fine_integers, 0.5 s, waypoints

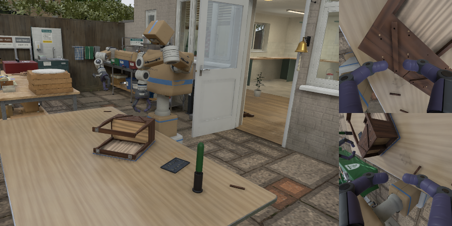R 382 -174 282, 0 71 -70, 0 -70 -71, 21, tips 0 -19 130, 0 19 131. L 344 261 203, 0 1 -100, 98 -20 0, 23, tips 0 20 130, 0 -20 130. Base. Camera 1138 1615 654, -57 -77 -28, -81 59 4
38189,-17433,28210,-23520,-47,-15,2145,0,-1932,13021,0,1873,13105,34432,26121,20311,-24237,-19877,-24,2269,0,1972,13024,0,-1957,13036,0,0,0

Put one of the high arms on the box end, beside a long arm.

38185,-17400,28213,-23531,-48,-14,2141,0,-1860,13019,0,1809,13111,37554,20197,25728,-27158,-22280,6279,2274,0,1990,13028,0,-1973,13028,0,0,0
